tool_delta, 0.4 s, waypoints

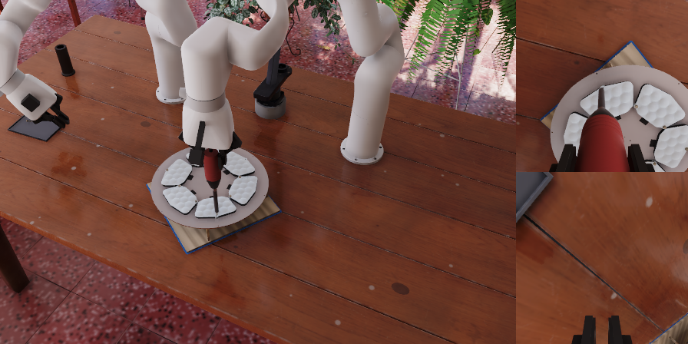R -584 926 1161, 58 82 2, 75 -54 38, 9. L -104 749 807, 0 100 0, -98 0 20, 36. Camera 1015, 0 70 71, 100 0 0

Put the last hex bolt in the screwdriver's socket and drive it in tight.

R567459468513508435501 L500500499500500501464
